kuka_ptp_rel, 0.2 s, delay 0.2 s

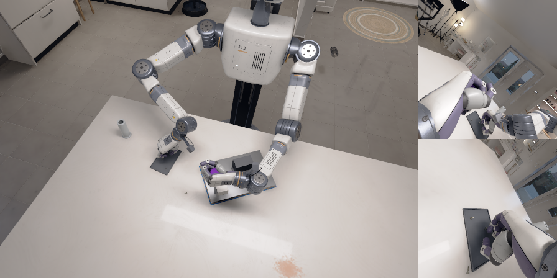R joints 69 43 -92 101 38 -96 109, 546 -265 786, -8 -7 -99, 66 -75 0, 4, tips 18 34 106, 18 61 108, 6 44 74, -10 40 66, -21 39 59. L joints 47 5 -25 54 114 -65 -2, 633 -61 987, -48 -88 0, -86 48 -15, 0, tips 37 -65 102, 20 -36 71, 6 -34 71, -9 -29 69, -21 -27 68. Torso joints 653. Base. Camera 1045 81 1784, -54 -16 -83, -30 95 2

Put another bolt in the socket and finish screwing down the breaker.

R: PTP_REL {A1 0.54, A2 3.85, A3 -0.96, A4 2.11, A5 -2.28, A6 8.38, A7 -9.12}
R: GRIP(4.0)
L: PTP_REL {A1 0.75, A2 0.23, A3 -0.19, A4 1.72, A5 -0.56, A6 0.74, A7 2.42}
L: SET_thumb({thumb_x -0.1, thumb_y 0.8, thumb_z -1.0})
